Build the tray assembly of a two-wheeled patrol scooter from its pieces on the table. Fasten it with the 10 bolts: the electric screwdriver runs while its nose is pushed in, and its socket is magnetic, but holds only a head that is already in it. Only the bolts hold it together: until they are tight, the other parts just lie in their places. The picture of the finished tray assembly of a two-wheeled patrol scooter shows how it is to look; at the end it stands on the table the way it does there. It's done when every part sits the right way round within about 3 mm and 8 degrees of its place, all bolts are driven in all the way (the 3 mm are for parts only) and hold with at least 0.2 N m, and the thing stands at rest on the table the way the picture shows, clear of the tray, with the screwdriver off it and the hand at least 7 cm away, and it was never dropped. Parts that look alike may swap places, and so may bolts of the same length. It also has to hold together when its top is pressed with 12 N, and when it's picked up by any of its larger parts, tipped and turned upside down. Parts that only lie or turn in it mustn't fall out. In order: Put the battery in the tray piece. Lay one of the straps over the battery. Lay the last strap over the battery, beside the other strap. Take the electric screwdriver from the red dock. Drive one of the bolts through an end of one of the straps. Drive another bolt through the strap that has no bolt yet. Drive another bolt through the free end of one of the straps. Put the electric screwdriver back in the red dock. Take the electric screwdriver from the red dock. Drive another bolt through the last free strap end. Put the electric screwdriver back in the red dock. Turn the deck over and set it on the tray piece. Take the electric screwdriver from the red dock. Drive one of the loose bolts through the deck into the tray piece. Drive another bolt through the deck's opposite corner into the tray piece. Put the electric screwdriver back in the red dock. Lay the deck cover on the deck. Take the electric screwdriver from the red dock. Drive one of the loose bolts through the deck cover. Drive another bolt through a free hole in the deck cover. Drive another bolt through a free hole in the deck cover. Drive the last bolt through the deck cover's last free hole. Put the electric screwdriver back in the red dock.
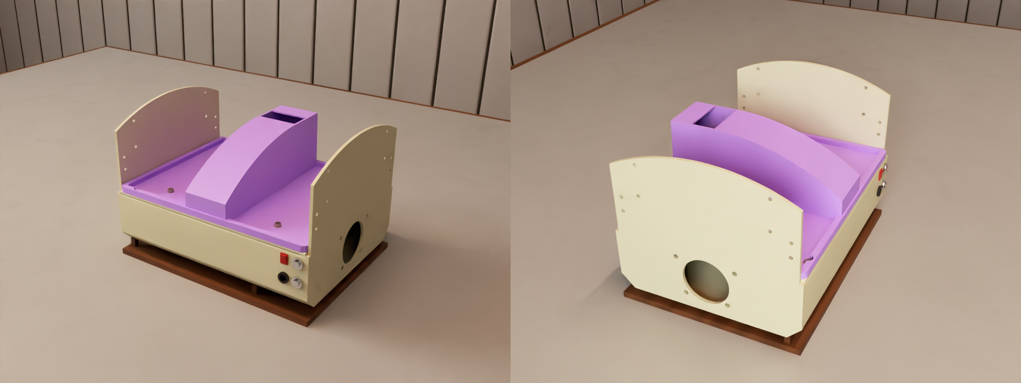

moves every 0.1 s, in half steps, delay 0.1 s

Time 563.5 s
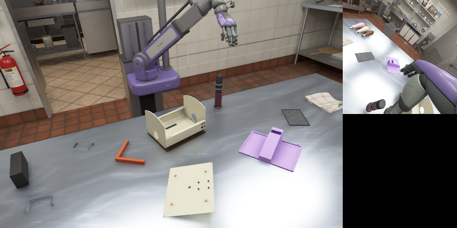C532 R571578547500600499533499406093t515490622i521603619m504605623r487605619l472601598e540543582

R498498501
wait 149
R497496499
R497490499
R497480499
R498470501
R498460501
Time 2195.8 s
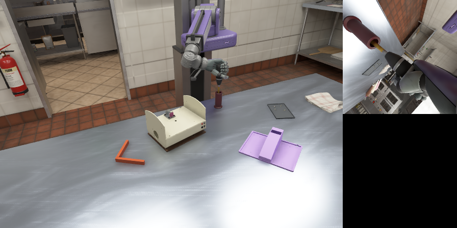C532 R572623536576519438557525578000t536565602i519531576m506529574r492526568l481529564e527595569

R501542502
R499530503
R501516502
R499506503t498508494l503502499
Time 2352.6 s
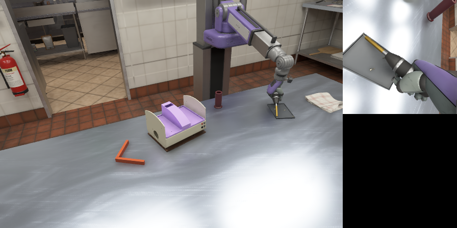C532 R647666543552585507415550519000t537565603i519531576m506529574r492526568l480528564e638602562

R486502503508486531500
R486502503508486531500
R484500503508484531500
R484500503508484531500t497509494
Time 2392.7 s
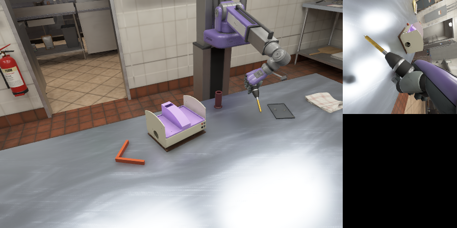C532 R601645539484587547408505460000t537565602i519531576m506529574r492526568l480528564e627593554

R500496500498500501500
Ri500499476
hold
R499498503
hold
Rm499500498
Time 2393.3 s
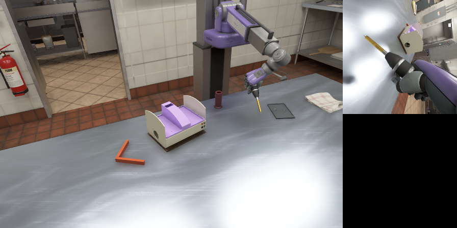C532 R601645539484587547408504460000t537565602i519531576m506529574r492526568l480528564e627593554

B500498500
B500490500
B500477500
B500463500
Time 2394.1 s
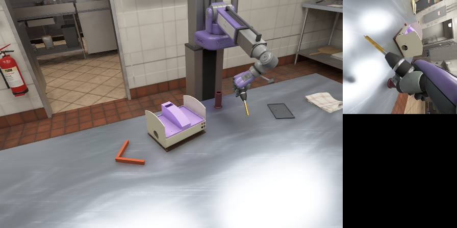C532 R577645531484587547408504460000t537565602i519531576m505529574r492526568l480528564e601593545

B499447500
B499457500
B500467500
B500481500
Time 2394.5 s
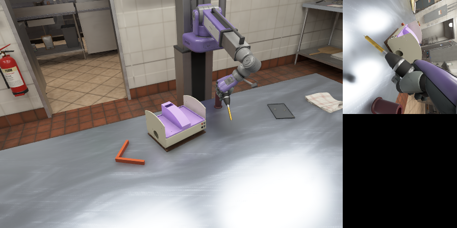C532 R557645524484587547408505461000t537565602i519531576m506529574r492526568l480528564e582593538

hold
Ri500499476
hold
hold
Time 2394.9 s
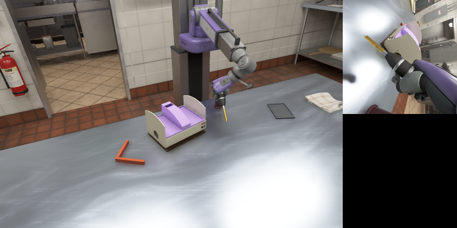C532 R555645523484587547408504460000t537565602i519531576m506529574r492526568l480528564e581593537

hold
hold
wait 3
Rm499500498
hold
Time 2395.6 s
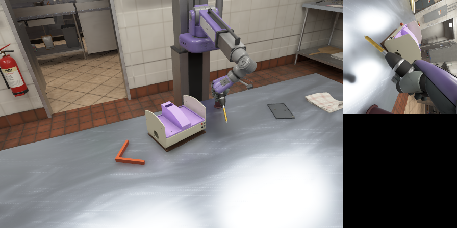C532 R555645523484587547408504460000t536565602i519531576m505529574r491526568l480528564e581593537

hold
Rt497508496r499501487
hold
Rt497508495m501500498
hold
Rr500502487
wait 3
R496492499500498500500
R486482496501496502500
R473468488504492505500r501502487
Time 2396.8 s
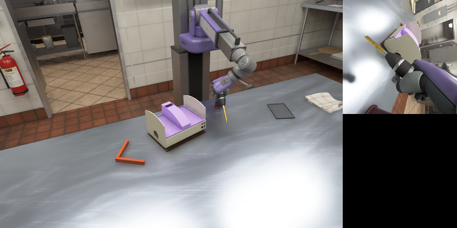C532 R554644522483586548409504459000t536565602i519531576m506529574r491526568l480528564e581592537

R458452481506486506500
R445438474511482509500m500500497
R438426473512480511500
R433422470513478513500
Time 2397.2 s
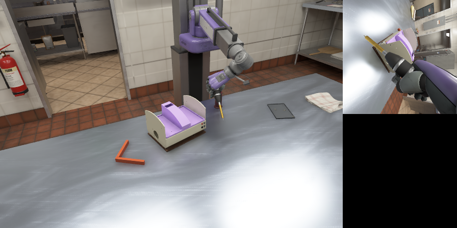C532 R543633518472581552414503450000t536565602i519531576m506529574r492526568l480528564e575585533

R432422468513476513500
R431422464515476514500
R432424462515474514500t498507496
R431428458515474514500
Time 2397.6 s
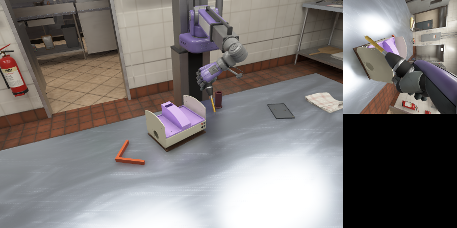C532 R531619512459573554422502438000t536565602i519531576m506529574r492526568l480528564e569578530

R428436455515472514500r500501487
R426444449516470516500
R425452447517468518500
R424458444518466517500m500500498
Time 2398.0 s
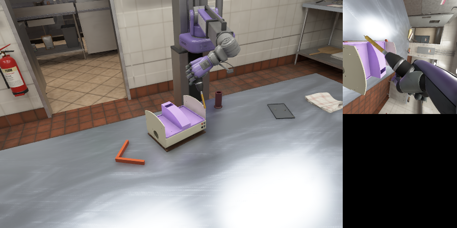C532 R514605501439560552437503423000t536565602i519531576m506529574r492526568l480528564e558570522

R423460442518466517500
R428464444518468517500
R435470446518468517500
R442476448515470514500
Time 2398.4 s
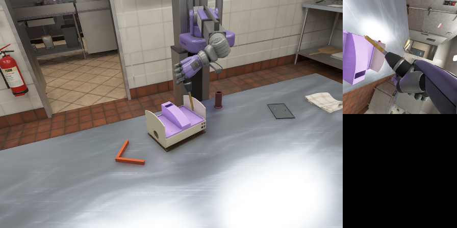C532 R498598489422544545454510412000t536565602i519531576m506529574r492526568l480528564e549569516

R450482453513474513500
R454486459512476511500
R459492459512476511500
R461500460512476511500
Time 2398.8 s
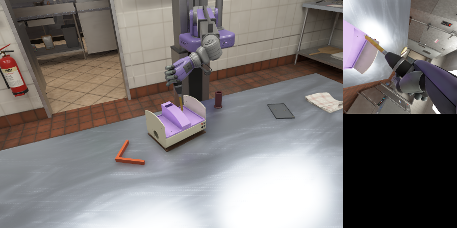C532 R488595479412533535468516407000t536565602i519531576m506529574r492526568l480528564e541569512

R464510462512478511500
R469522464511480509500
R473534469509482508500
R477540476506484506500
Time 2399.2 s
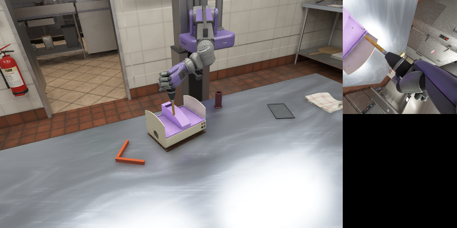C532 R481599471406523526479522405000t537565602i519531576m506529574r492526568l480528564e535575509

R483544482505488503500
R490542491503492501500
R497536497
R501530502499498498500
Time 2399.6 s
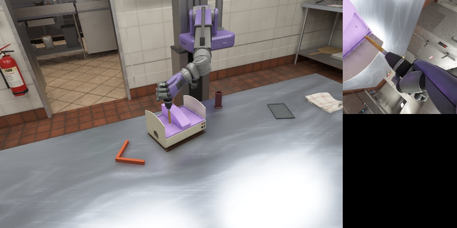C532 R479607468404520521484524404000t537565602i519531576m506529574r492526568l480528564e533584508

R501520502
R501510502
hold
hold
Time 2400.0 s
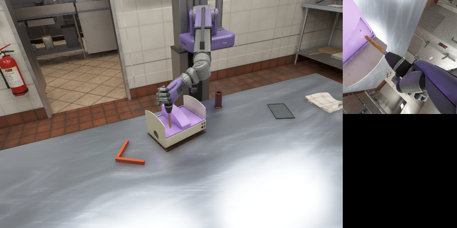C532 R479611468404520521485524404000t537565602i519531576m506529574r492526568l480528564e533586508

hold
R499496503501500497500
hold
Ri500499477
R501496504
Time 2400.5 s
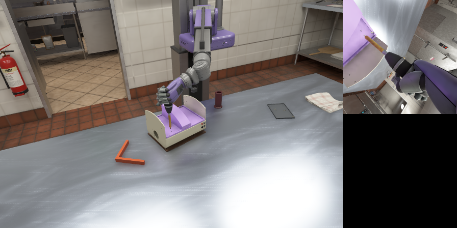C532 R479611468404521521485525404000t537565602i519531576m506529574r492526568l480528564e533586508

Rr499502487
hold
hold
Rr500502487
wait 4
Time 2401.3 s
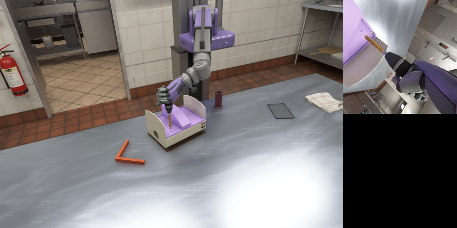C532 R479611468404521521485525404000t537565602i519531576m506529574r491526568l480528564e533586508

hold
hold
hold
Ri501499477
hold
hold
hold
Rr501502487
hold
Ri500499477
Rl503501498
Rr500502487
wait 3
